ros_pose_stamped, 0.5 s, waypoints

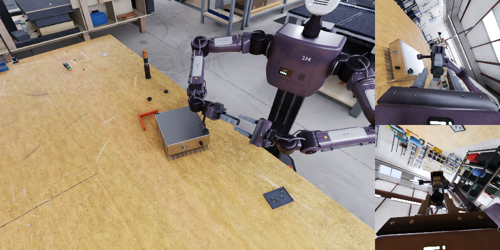R 519 -100 1059, 0 100 0, -87 0 -49, 32. L 517 -80 1058, 0 -100 0, -49 0 87, 48. Base. Camera 1230 158 1748, -58 -42 -70, -59 81 0
right_pose: {position: {x: 0.5194, y: -0.0996, z: 1.0589}, orientation: {x: -0.612, y: 0.356, z: 0.356, w: 0.610}}
right_gripper: {position: 0.0322}
left_pose: {position: {x: 0.5174, y: -0.0805, z: 1.0580}, orientation: {x: 0.684, y: -0.179, z: 0.182, w: 0.684}}
left_gripper: {position: 0.0482}
base: {forward: 0.0000, left: 0.0000, turn_left: 0.000}

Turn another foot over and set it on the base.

right_pose: {position: {x: 0.5300, y: -0.2070, z: 1.0279}, orientation: {x: -0.641, y: 0.533, z: 0.349, w: 0.428}}
right_gripper: {position: 0.0277}
left_pose: {position: {x: 0.5185, y: -0.0189, z: 1.0553}, orientation: {x: 0.705, y: -0.186, z: 0.179, w: 0.661}}
